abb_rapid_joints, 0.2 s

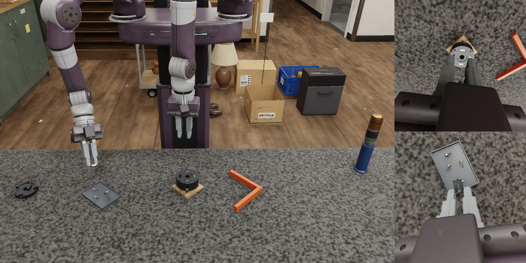R joints 37 64 59 65 -46 -42 -29, 392 -303 85, 58 17 -80, 52 -83 19, 13. L joints -30 62 11 102 -2 5 -156, 372 8 183, 0 1 -100, 14 99 0, 20. Torso joints 920. Base. Camera 1277 28 748, -85 2 -53, 2 100 0
T_ROB_R: MoveAbsJ [36.9,64.0,59.1,65.1,-46.0,-42.4,-28.9], vmax, fine, tool0;
T_ROB_R: g_MoveTo 13.3;
T_ROB_L: MoveAbsJ [-30.1,61.5,11.3,102.2,-2.1,4.9,-155.7], vmax, fine, tool0;
T_ROB_L: g_MoveTo 19.7;
Set_torso [920.5];
Set_base [0.0,0.0,0.0];

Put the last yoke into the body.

T_ROB_R: MoveAbsJ [36.2,69.3,57.0,62.7,-56.7,-52.6,-24.9], vmax, fine, tool0;
T_ROB_R: g_MoveTo 0.0;
T_ROB_L: MoveAbsJ [-32.2,59.6,12.2,104.4,3.3,3.5,-160.5], vmax, fine, tool0;
